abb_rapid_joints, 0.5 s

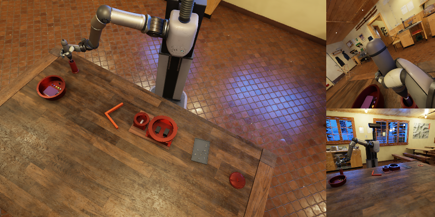R joints 144 61 -66 96 -23 71 105, 232 -700 184, 92 -35 -16, -35 -94 -1, 0, tips 14 41 101, 17 48 105, 3 45 104, -10 46 103. Torso joints 768. Base. Camera 1094 -50 1168, -52 1 -85, -14 99 10
MoveAbsJ [144.3,61.4,-66.3,95.8,-23.0,71.3,104.8], vmax, fine, tool0;
g_MoveTo 0.0;
Set_thumb [13.8,41.3,100.8];
Set_index [17.2,48.0,104.7];
Set_middle [3.3,45.3,103.8];
Set_ring [-10.2,45.6,103.0];
Set_torso [768.3];
Set_base [0.0,0.0,0.0];

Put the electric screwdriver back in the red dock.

MoveAbsJ [143.3,64.9,-63.8,93.7,-23.3,71.4,102.4], vmax, fine, tool0;
Set_thumb [16.8,48.3,97.8];
Set_index [16.8,39.9,101.7];
Set_ring [-10.2,45.4,103.0];
Set_base [0.1,0.1,0.0];
